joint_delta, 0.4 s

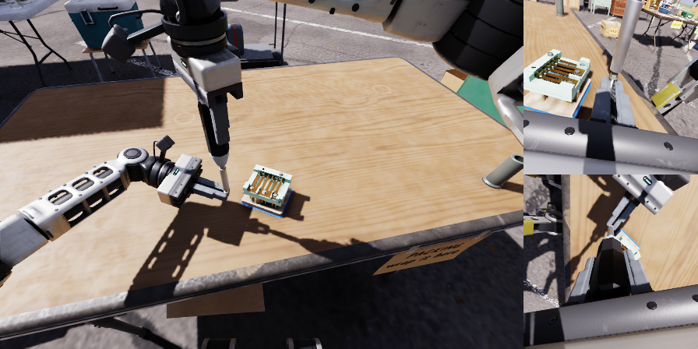R joints 103 1 -85 80 -79 97 -43, 406 72 279, 0 0 -100, 83 55 0, 33. L joints 37 39 -52 77 134 -77 82, 409 84 101, -26 -95 -18, -96 27 -1, 4. Torso joints 390. Base. Head 0 49. Camera 118 0 500, 66 0 -76, 0 -100 0

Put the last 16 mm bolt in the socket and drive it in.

R499499499499499499500467 L500500500501500500501496 B500500500
